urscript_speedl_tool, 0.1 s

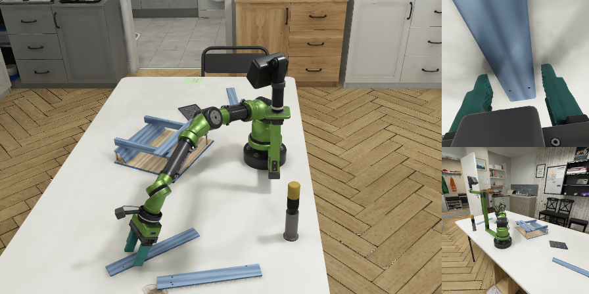R -289 949 957, -40 88 -25, 54 0 -84, 58. Camera 971, -2 52 85, 100 3 0

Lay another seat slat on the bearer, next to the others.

speedl(in_tool([0.003, 0.002, 0.009, 0.00, 0.00, 0.00]), a=5)
rq_move(71)
